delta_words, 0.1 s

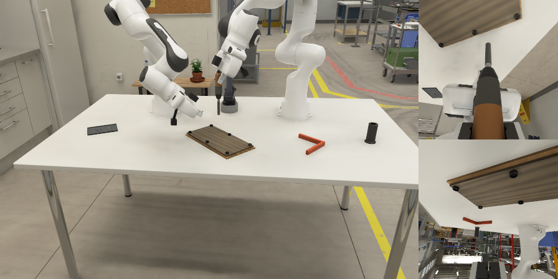R -56 505 1351, 75 65 11, -20 6 98, 2. L 28 364 1364, -45 88 -13, 28 0 -96, 30. Camera 1439, -1 42 91, 100 3 0

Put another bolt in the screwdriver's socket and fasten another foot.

R left 7 down 36 away 3 tipaway 4 cw 3 tipright 8 close 1 L left 23 down 7 near 3 tipleft 1 close 30
